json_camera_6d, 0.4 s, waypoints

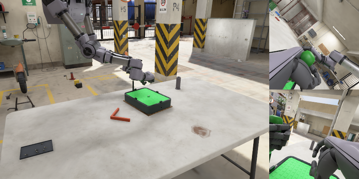R 89 -52 1420, 9 58 81, 72 -60 35, 1, tips 15 35 108, 22 58 109, 5 44 74, -11 40 66, -27 38 60. L -29 -124 1432, -32 34 -88, -95 -10 31, 0, tips 15 -22 123, 19 -28 115, 5 -43 76, -11 -39 75, -27 -36 73. Base. Camera 641, -1 -93 -37
{"right": {"position": [0.089, -0.052, 1.420], "rotation": [-0.688, -0.554, 0.470, 0.720, -0.601, 0.346], "gripper": 0.001, "thumb": [0.015, 0.035, 0.108], "index": [0.022, 0.058, 0.109], "middle": [0.005, 0.044, 0.074], "ring": [-0.011, 0.040, 0.066], "little": [-0.027, 0.038, 0.060]}, "left": {"position": [-0.029, -0.124, 1.432], "rotation": [-0.020, -0.936, -0.352, -0.947, -0.095, 0.308], "gripper": 0.000, "thumb": [0.015, -0.022, 0.123], "index": [0.019, -0.028, 0.115], "middle": [0.005, -0.043, 0.076], "ring": [-0.011, -0.039, 0.075], "little": [-0.027, -0.036, 0.073]}, "base": [0.000, 0.000, 0.000]}

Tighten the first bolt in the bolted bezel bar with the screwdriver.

{"right": {"position": [0.089, -0.052, 1.420], "rotation": [-0.688, -0.554, 0.469, 0.720, -0.602, 0.345], "gripper": 0.001, "thumb": [0.015, 0.035, 0.108], "index": [0.021, 0.058, 0.109], "middle": [0.005, 0.044, 0.074], "ring": [-0.012, 0.040, 0.065], "little": [-0.027, 0.038, 0.060]}, "left": {"position": [-0.030, -0.121, 1.434], "rotation": [-0.023, -0.937, -0.349, -0.946, -0.093, 0.312], "gripper": 0.000, "thumb": [0.019, -0.040, 0.119], "index": [0.018, -0.012, 0.101], "middle": [0.005, -0.042, 0.073], "ring": [-0.011, -0.041, 0.066], "little": [-0.027, -0.037, 0.059]}, "base": [0.000, 0.000, 0.000]}
